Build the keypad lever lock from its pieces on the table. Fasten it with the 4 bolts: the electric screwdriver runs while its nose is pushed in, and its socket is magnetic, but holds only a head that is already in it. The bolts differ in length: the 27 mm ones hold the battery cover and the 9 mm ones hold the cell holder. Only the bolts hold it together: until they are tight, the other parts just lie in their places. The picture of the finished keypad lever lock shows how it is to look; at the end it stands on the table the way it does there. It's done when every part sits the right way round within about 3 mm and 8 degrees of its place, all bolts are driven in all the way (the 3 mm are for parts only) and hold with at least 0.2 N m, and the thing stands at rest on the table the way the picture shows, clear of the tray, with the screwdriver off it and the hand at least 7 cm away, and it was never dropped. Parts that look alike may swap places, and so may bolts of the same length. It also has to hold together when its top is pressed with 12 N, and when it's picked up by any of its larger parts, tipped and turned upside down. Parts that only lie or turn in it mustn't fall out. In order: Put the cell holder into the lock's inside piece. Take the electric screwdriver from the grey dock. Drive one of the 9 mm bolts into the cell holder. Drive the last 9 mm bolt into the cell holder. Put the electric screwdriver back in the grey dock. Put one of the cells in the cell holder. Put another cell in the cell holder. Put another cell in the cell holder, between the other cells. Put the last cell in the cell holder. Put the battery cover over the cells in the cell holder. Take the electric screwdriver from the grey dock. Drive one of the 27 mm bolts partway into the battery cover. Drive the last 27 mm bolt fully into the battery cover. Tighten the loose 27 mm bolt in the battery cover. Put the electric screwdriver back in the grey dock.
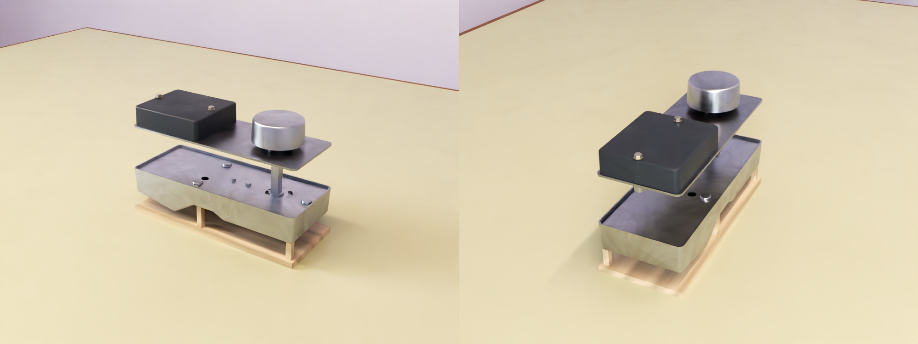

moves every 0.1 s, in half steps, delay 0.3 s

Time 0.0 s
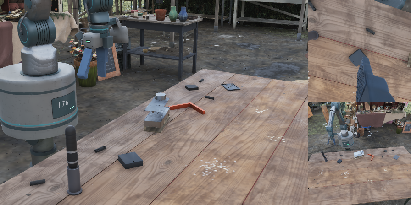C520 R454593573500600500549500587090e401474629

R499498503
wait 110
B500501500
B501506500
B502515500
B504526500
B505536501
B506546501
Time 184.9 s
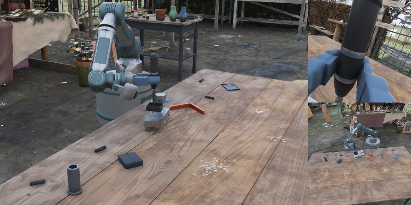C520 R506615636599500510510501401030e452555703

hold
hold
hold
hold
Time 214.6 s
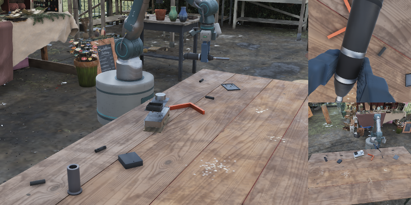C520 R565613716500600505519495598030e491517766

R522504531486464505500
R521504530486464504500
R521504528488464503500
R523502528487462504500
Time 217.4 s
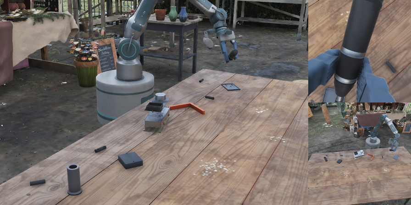C520 R603625759523585452403516482030e506521788

R528508538486464506500
R528508534486464508500
R527510532486464507500
R519508524488472505500
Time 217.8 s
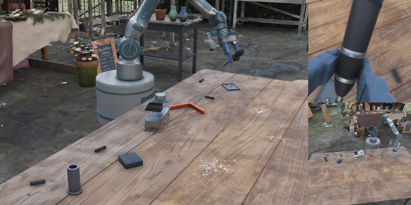C520 R610627767531581451410508457030e509522791

R507502514
hold
R498494499501500498500
hold
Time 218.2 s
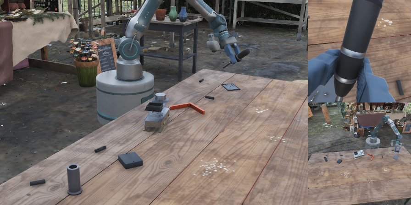C520 R614630772537579451420500440030e512524793

hold
R502498507497492500500
R513504522490478503500
R524510534485468506500
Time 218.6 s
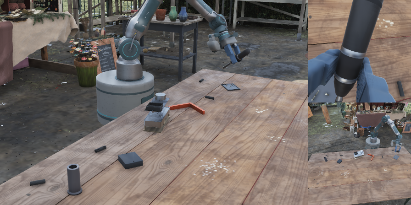C520 R614630772538579451420501440030e512524793

R527512539483466507500
R528514537486464506500
R526514536487464506500
R525516536485464506500
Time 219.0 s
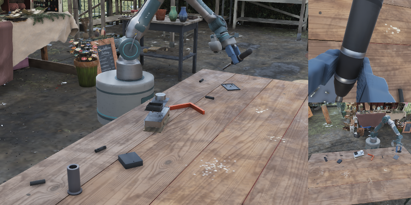C520 R619632778543576452433492426030e515526795

R527516538484466505500
R527516537485466506500
R527518536484464508500
R527518537483464506500
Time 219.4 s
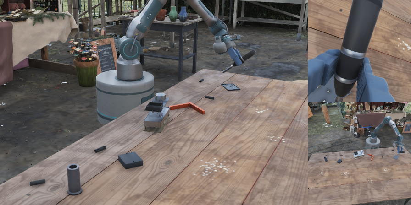C520 R625636785551574456454480413030e519528798

R528522538485464506500
R531522538485466505500
R530524538485466506500
R529524540484464505500
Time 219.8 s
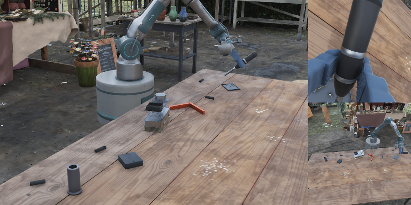C520 R631641793557572461478468408030e523532801

R528524540484464504500
R528526540484466505500
R527528538483468504500
R520530531487474504500
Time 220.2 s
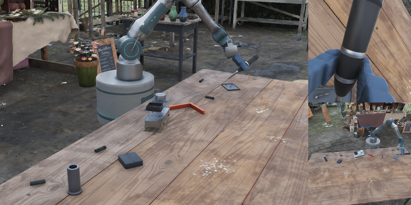C520 R638647801563571468503456410030e529537804

R511530520493482502500
R503522509
R499508504
hold
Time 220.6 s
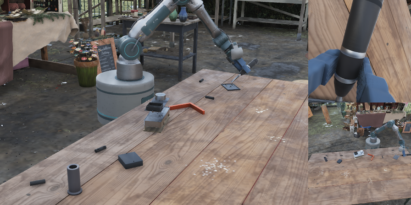C520 R642655807566570473520448417030e534542806

R496494501
hold
hold
hold
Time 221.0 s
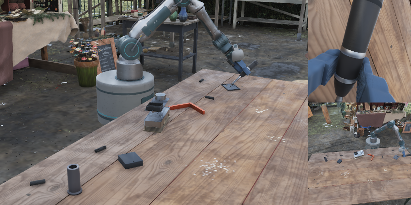C520 R642656808566570473521449417030e534543806

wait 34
R494496500
R487498500500498500500
R481500500
R478502501
R481504499
R487506500
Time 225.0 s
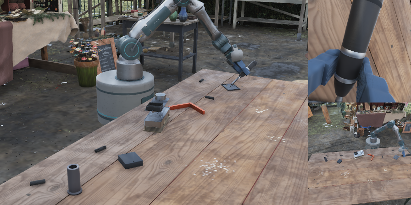C520 R641657808566570474522448417030e534542806

R494508498
R499504497
R501500492500504500500
R504494484500512500500
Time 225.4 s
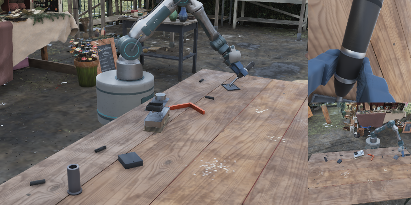C520 R638659808566570474522448417030e534543807

R506494477501520498500
R509494473501526498500
R506496471500528500500
R507496471500528500500
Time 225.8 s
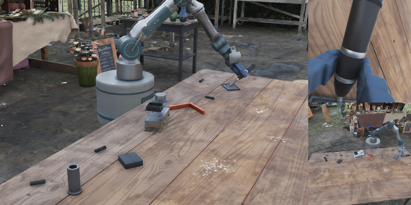C520 R640659805563570467514448415030e535544807

R504494468500528498500
R500496468500530498500
R498494472500526500500
R498486486
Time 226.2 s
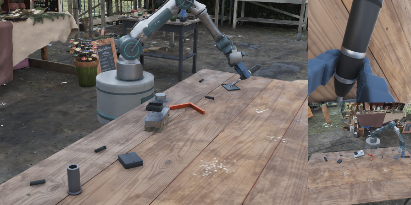C520 R642659799557570457499448414030e538548808

R500482496
R502482498500500498500
R508488494
R514492489
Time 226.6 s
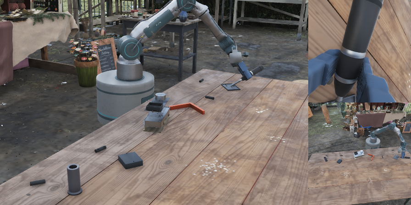C520 R642658796551570450489448415030e539549808

R516494491
R508494494
hold
hold
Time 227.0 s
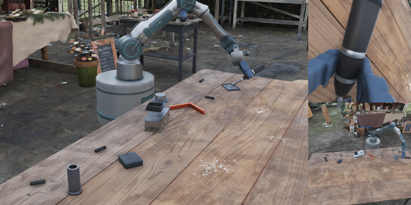C520 R645657794551570450489448415030e541550807

hold
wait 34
R498496504502496500500
R496496512502490500500
R494496514502488500500
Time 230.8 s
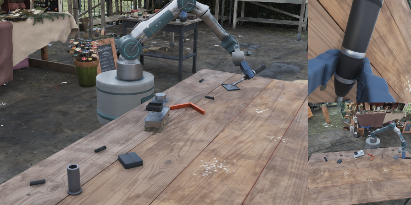C520 R645657794551570450489448415030e541550807

R492498514500488500500
R494498510502492500500
hold
hold
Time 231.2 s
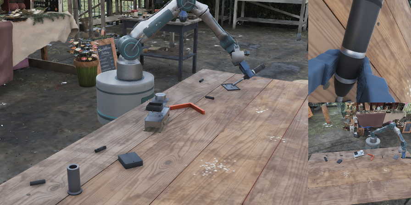C520 R645657796554570454495449414030e539549807

R498496500500500498500
hold
hold
hold
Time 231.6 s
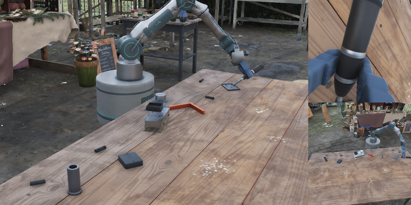C520 R645657797555571456496449414030e539548807

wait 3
R498498498500498500500
R498500498
R496502498
R496500500
R496500500
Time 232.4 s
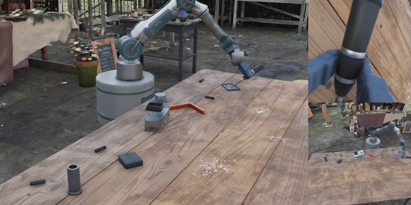C520 R645658797556570456497449414030e539549807

R498500500
R498500500
R498500498
hold
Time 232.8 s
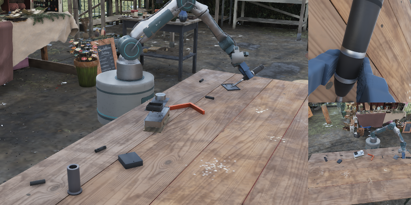C520 R645659797556570456497449414030e540549807

R496498498
R498494500
hold
R498494500
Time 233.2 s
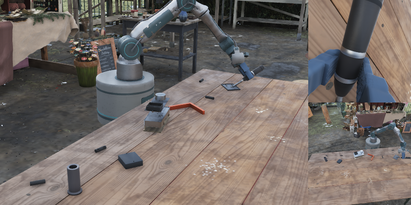C520 R645660797555571456497449414030e540549807

hold
hold
hold
hold
hold
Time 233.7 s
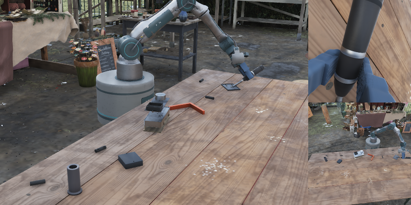C520 R645659797556570456497449414030e540549807

R496496500
R490496499500500498500
R486498497
R482498495
R480496493
R478494493
R480494495
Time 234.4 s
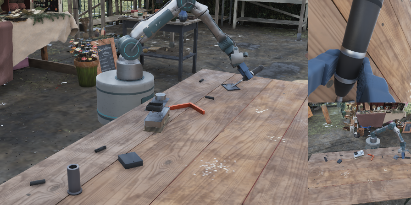C520 R643660796555570456497448414030e539548807

R478496495
R480496495
R482496495
R488496497
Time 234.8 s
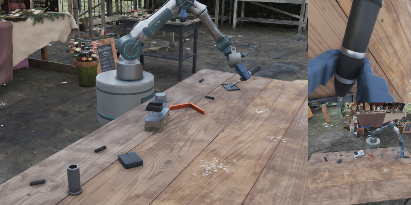C520 R639659795556570456497448414030e537546806

R492496498
hold
hold
hold
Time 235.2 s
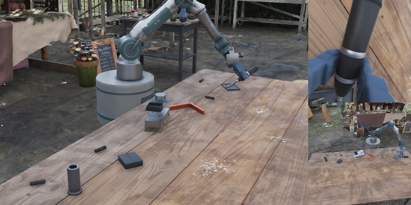C520 R636659795556570456497448414030e536545806

hold
hold
hold
hold
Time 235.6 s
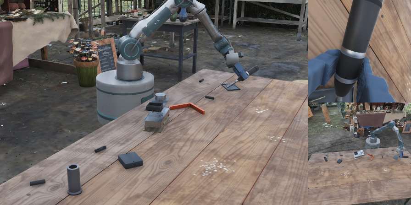C520 R636659794556570456497448414030e536545806

hold
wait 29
R498496496500506498500
R497494488500512498500
R495496484500516498500
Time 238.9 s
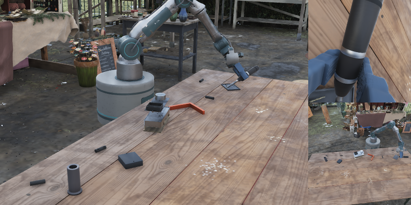C520 R636659794556570456497448414030e536545806

R494494480500516498500
R496496486500512498500
R496496492
R494496498
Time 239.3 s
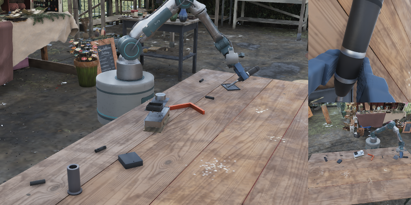C520 R636659792552570451490448415030e537546806

R494496498
R494498498508498499500
R496502500516492503500
R496502500524488504500
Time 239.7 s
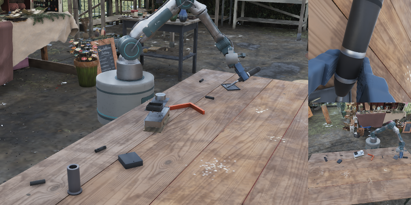C520 R636659791550570449487448416030e538546806

R498502502526486505500
R496504502526486503500
R496504504526484504500
R496502504528484504500
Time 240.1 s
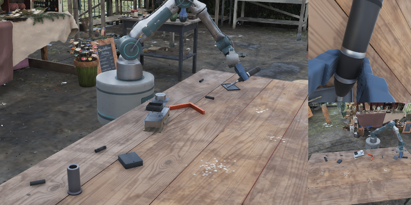C520 R636660791551577462494460409030e536543801

R496502504528484505500
R496500502520488503500
R494498500510494501500
hold
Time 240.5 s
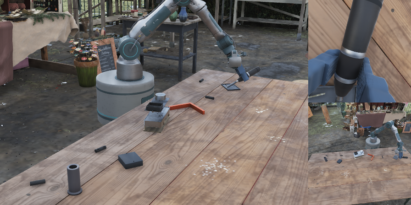C520 R636661792551584483504478403030e534541794

hold
R494498499
hold
hold
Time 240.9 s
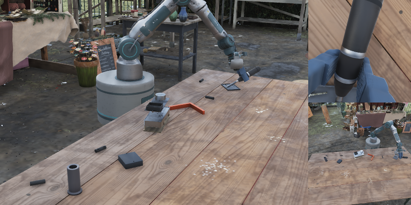C520 R637661792551585488507482402030e534540793

hold
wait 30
R492494499
R492490499
R496486502
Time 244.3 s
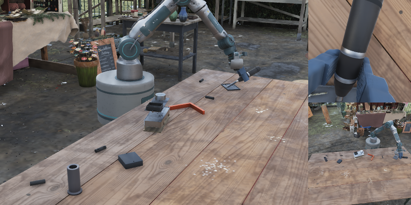C520 R637661792551585488507482402030e534540793

R504484502
R510476505
R514470503
R508474503
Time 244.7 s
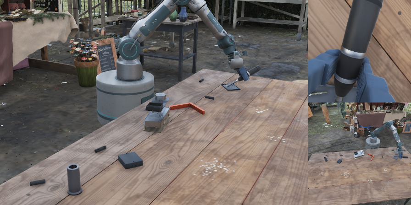C520 R637660792551585488507482402030e534540793

hold
hold
hold
hold
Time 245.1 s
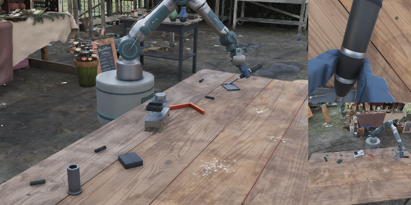C520 R639656793551585488507482402030e533539793

hold
hold
hold
hold
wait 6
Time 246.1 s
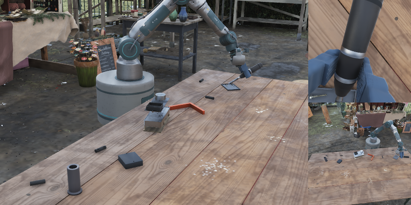C520 R639656793551585488507482402030e533539793

hold
hold
hold
hold
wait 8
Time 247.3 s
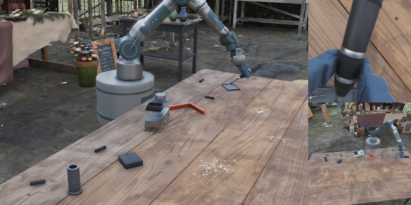C520 R639656793551585488507482402030e533539793

hold
hold
hold
hold
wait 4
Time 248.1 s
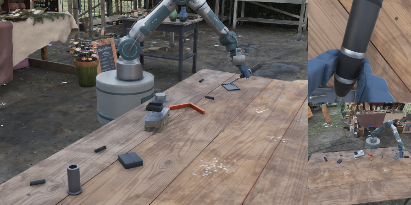C520 R639656793551585488507482402030e533539793

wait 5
R493488491500502500500
R482476480500508500500
R465458463498514500500
R447444450498520500500
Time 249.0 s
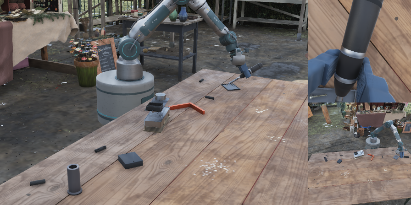C520 R639656792551585487507481402030e533539793

R436436439496526500500
R430432432496528500500
R429434427494528500500
R426440422494530501500
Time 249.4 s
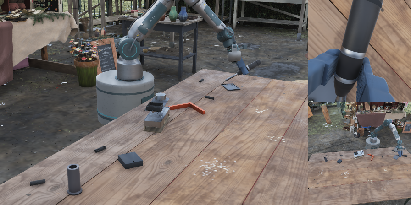C520 R630646783549585480494480402030e524531790

R425446424492532501500
R422448423492532500500
R423448424491532498500
R424450423491534497500
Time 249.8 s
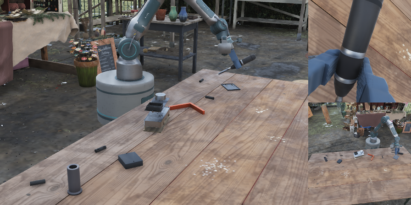C520 R616635768543584467474476406030e511523787

R426454421490536497500
R426456419489536496500
R423458416487536497500
R421460417486536496500
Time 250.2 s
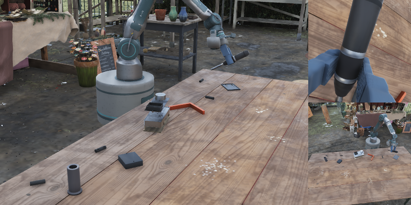C520 R601625753536581453453472416030e500518785

R420464416485538496500
R420466418485538494500
R421470418485538495500
R422474420484536496500
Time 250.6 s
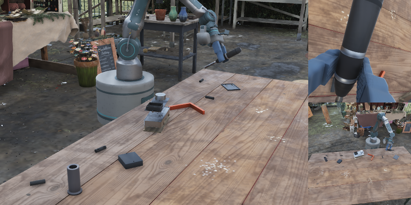C520 R586618736524575439433467433030e492515783

R422476422484536494500
R423474423482536493500
R423472426480536493500
R425472427480536495500
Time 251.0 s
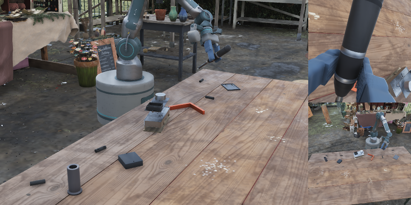C520 R571613719511568427418465455030e488514781

R427472429481536494500
R428474431479534492500
R429476433479534494500
R427478434478534495500
